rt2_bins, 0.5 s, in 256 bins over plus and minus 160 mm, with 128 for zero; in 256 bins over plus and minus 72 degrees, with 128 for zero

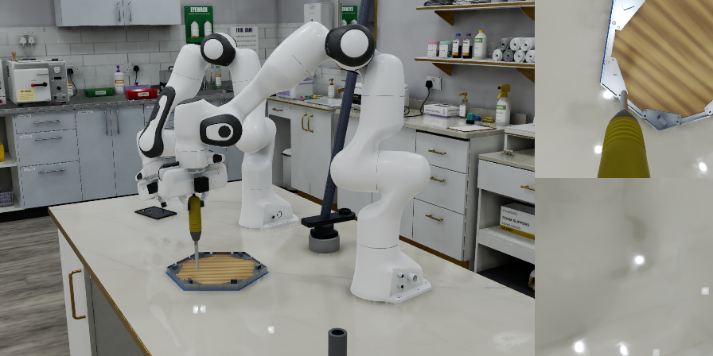R 358 -531 77, -8 40 -91, -49 79 38, 9. L 475 87 241, 0 -2 -100, -98 -20 0, 34. Camera 1061 1659 707, -45 -86 -23, -89 46 -2

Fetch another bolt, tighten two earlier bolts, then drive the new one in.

0 108 51 116 96 117 191 224 129 137 120 128 128 128 169
